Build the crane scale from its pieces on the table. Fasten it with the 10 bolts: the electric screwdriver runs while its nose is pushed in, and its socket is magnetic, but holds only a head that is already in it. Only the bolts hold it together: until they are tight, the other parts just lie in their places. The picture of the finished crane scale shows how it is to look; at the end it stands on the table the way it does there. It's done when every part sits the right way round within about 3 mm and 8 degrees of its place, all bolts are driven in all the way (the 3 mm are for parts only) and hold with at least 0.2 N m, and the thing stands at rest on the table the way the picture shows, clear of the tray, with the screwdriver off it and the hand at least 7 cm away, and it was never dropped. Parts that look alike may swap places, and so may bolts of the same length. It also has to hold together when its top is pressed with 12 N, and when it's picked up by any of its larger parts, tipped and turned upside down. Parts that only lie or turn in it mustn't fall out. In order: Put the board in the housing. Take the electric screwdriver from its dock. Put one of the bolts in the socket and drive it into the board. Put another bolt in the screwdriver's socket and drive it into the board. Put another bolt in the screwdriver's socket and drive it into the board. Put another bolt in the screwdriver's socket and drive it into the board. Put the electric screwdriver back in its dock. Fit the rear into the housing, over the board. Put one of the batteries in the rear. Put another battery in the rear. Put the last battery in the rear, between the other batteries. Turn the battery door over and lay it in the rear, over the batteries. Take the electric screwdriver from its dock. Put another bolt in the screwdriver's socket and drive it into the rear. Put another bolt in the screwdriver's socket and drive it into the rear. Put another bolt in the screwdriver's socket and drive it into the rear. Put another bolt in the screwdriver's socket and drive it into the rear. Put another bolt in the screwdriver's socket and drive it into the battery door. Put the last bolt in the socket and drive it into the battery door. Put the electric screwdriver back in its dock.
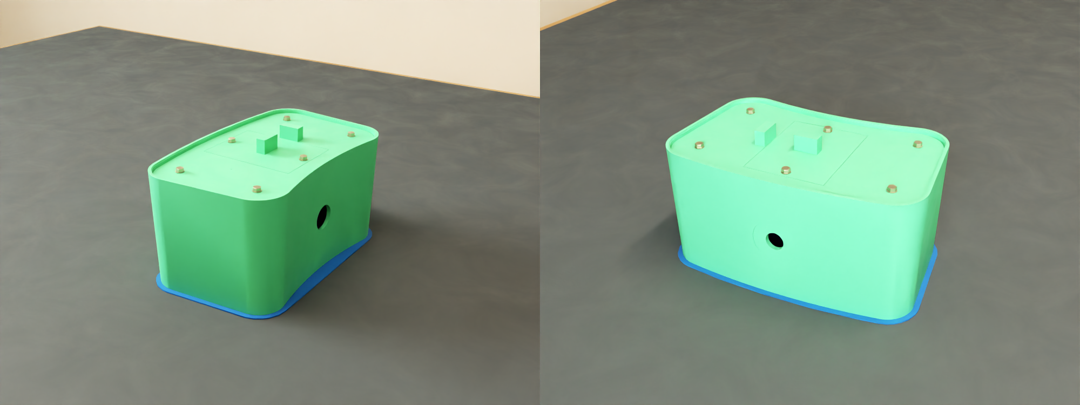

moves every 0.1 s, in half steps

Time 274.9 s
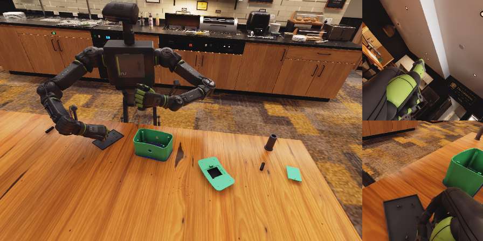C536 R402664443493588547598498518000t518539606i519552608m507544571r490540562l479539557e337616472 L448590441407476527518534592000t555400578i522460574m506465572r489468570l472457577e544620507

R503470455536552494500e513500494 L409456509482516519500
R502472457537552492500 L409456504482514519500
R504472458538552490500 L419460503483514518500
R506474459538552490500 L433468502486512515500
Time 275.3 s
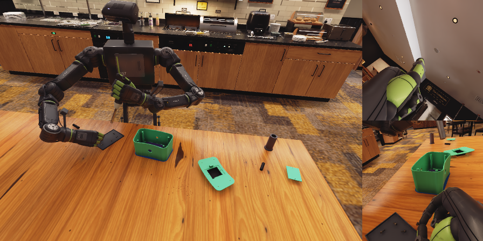C536 R404657434522569569597493477000t518539606i519551608m507544571r490540562l479539557e339617471 L429581442415467542523549584000t555400578i522460574m506465572r489468570l472457577e526626493

R504470458537552489500 L457478505492508509500
R500472461537552489500 L484488504
R501472463534552485500e475510518 L500494504
R504472463532552482500
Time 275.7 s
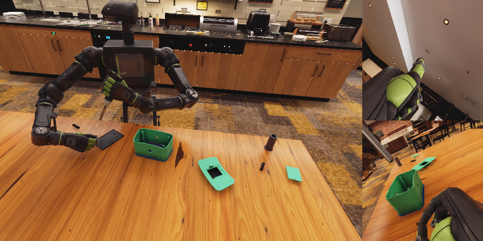C536 R405650424556546570579496439000t518539606i519551608m507544571r490540562l479539557e335619475 L423579443419465546524553582000t555400578i522460574m506465572r489468570l472457577e520627489

R504472465531550479500e475534534
R504474470528548477500e477548542 L501498503497500501500
R501482479517538482500
R501490491508518491500
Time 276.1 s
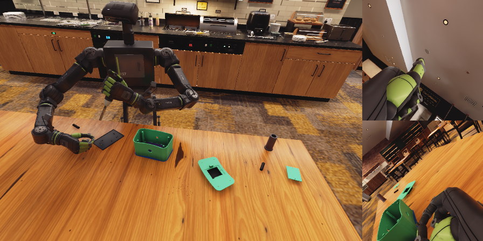C536 R406644416582523552554500416000t518539606i519551608m507544570r490540562l479539557e330627483 L423579443419465546523553581000t555400578i522460574m506465572r489468570l472457577e520628489

L503496502
hold
hold
hold
